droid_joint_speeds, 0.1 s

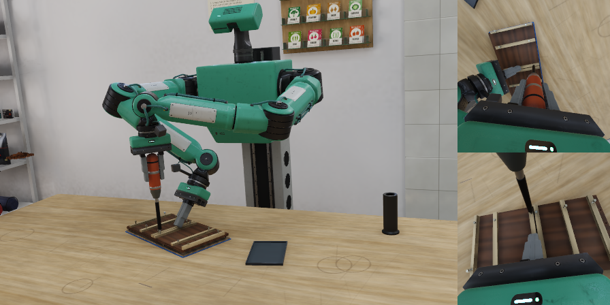R joints 94 6 -124 100 -126 79 131, 590 -18 40, 56 -26 -79, -41 -91 1, 0. L joints 80 5 -72 71 75 -103 108, 652 -48 202, -1 0 -100, 70 -71 0, 34. Torso joints 595. Base. Camera 1798 759 528, -88 -43 -19, -42 90 -8

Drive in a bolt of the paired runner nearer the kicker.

[0.00, 0.00, 0.00, 0.00, 0.00, 0.00, 0.00, 1.00, -0.02, 0.00, -0.01, 0.01, -0.02, 0.01, 0.01, 1.00, 0.000, 0.000, 0.000, 0.00]
